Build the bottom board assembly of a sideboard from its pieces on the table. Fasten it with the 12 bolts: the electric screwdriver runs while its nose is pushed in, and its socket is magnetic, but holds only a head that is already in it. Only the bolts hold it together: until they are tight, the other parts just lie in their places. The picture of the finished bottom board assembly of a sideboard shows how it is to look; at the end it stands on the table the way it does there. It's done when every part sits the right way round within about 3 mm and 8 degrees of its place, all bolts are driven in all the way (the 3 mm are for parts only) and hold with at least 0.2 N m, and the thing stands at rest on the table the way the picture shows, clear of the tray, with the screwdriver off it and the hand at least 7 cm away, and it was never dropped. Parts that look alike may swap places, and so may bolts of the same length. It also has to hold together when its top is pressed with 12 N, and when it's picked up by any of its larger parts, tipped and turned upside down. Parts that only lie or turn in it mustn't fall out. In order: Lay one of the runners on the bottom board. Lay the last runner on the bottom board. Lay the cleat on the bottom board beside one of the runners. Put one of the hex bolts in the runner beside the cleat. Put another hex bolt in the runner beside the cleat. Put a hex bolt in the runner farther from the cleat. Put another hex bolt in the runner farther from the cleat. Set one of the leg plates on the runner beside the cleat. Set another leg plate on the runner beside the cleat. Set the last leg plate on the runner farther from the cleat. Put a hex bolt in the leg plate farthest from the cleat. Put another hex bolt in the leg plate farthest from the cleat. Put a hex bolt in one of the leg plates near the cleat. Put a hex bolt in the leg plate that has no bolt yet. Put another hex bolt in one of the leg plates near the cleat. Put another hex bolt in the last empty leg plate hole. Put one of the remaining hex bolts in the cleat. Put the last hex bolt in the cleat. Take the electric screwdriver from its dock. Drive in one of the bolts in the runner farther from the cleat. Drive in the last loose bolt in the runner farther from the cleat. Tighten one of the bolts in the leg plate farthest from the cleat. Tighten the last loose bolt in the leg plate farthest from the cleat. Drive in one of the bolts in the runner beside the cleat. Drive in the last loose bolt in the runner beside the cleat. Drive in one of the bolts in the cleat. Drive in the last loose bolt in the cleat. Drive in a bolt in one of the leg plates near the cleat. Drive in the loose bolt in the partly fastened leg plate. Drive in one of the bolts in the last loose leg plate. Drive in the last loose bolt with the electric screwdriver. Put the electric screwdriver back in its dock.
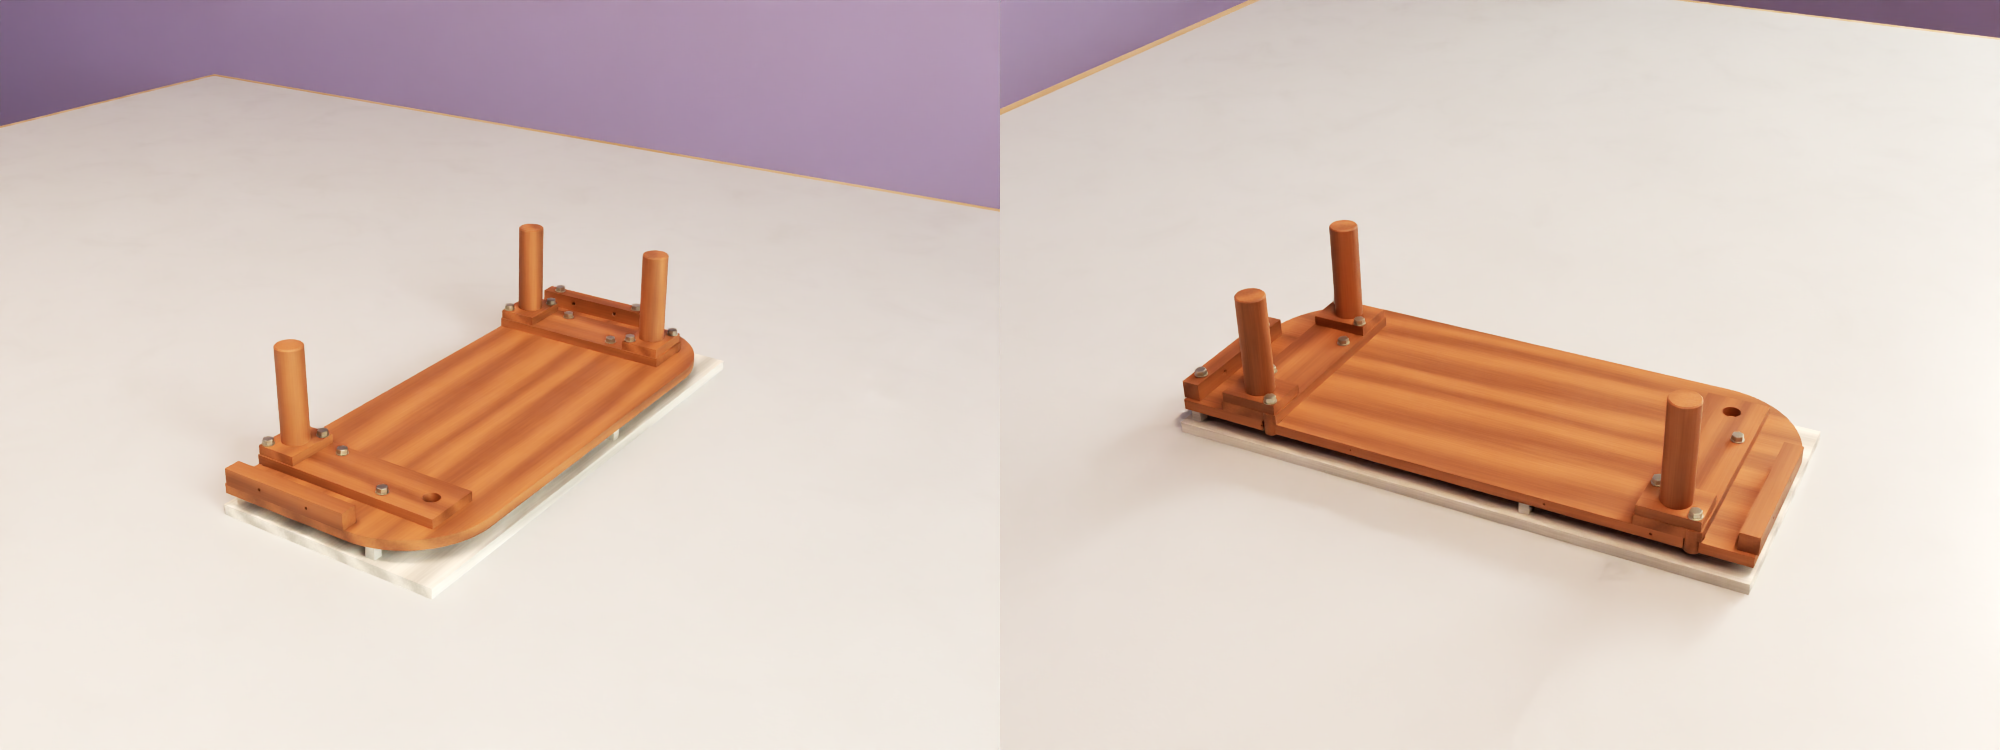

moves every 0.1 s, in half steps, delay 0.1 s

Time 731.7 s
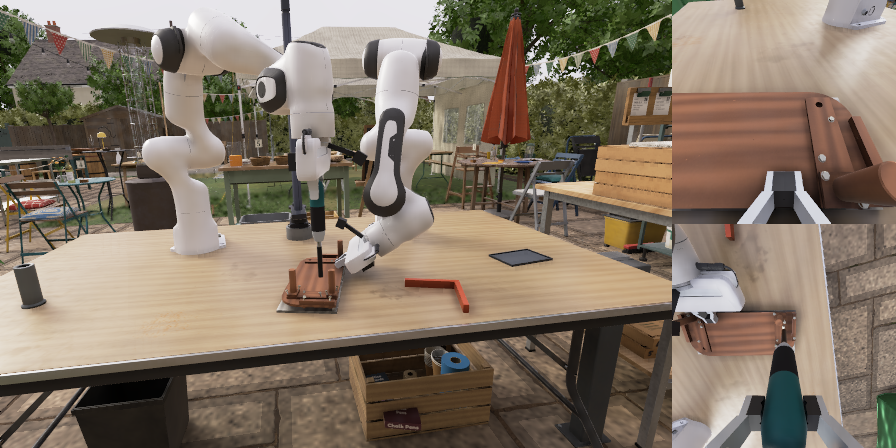C515 R490529431501600500485500401032e409440512 L500584477415552510513500599000e551447514

R500510500500510500500
R503510501500510500500
R503510501500510500500
R500512500500508500500
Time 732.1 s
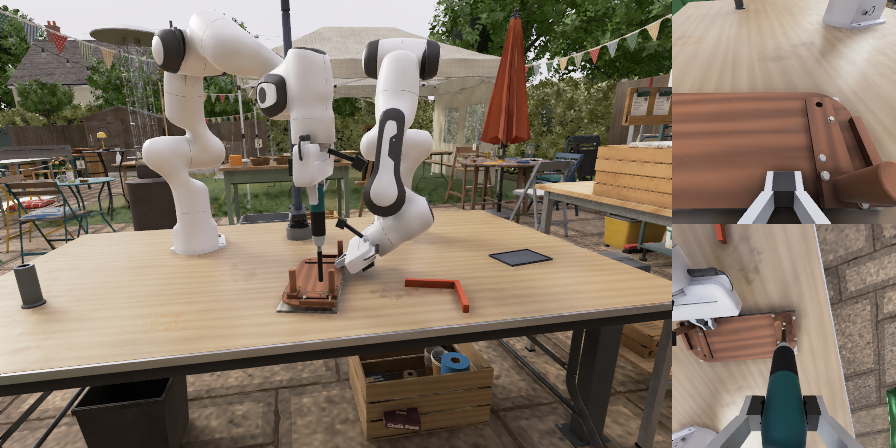C515 R491531431501600500478500402032e410441511 L500584477415552510513500599000e551447514

R497510499500508500500
R496510500500508500500
R498510501500506500500
R498510501500504500500
